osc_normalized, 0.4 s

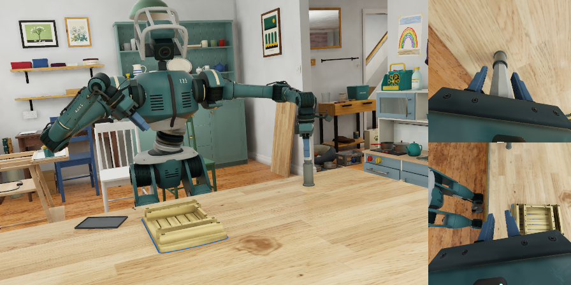R 375 -173 303, 0 64 -77, 97 17 15, 24. L 448 448 134, 0 0 -100, 77 -64 0, 52. Base. Camera 1702 -425 447, -92 35 -16, 37 93 -8

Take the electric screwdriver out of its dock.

[0.000, 0.000, 0.000, 0.000, 0.000, 0.000, 0.57, 0.000, 0.000, -0.003, 0.000, 0.001, 0.001, 0.86, 0.000, 0.000, 0.000]
